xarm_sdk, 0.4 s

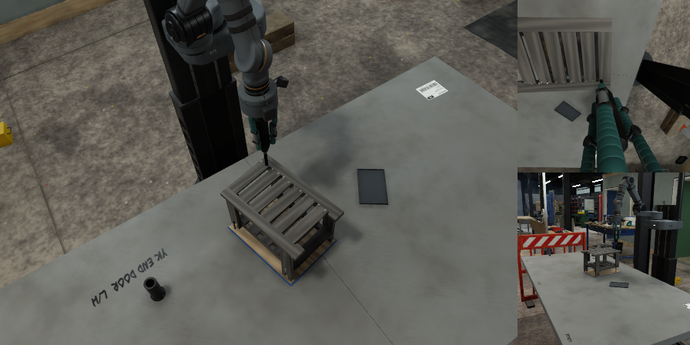R 463 -45 330, 1 1 -100, -60 -80 -1, 37. Base. Camera 1176 -417 1242, -54 26 -80, 53 84 -8
arm.set_servo_cartesian([463.2, -44.6, 329.8, -179.6, -0.1, -36.6])
arm.set_gripper_position(245)
base.move(0.0, 0.0, 0.0)

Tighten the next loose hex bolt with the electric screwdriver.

arm.set_servo_cartesian([463.1, -43.4, 326.7, -179.7, 0.1, -36.6])
arm.set_gripper_position(134)
base.move(0.0, -0.2, 0.0)
